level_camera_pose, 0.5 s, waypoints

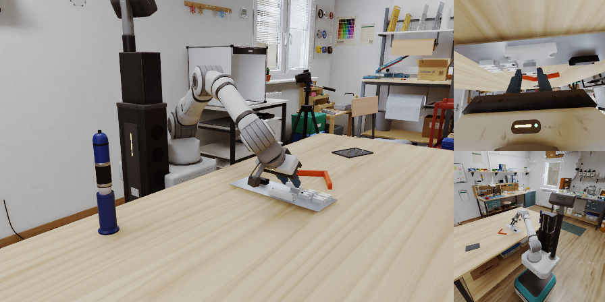R 183 339 951, 48 71 52, -74 1 68, 31. Base. Camera 1147, 0 25 97, 100 0 0
R546585488548571552426501568031 B500500500

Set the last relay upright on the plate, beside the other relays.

R545586487548570552427500568024
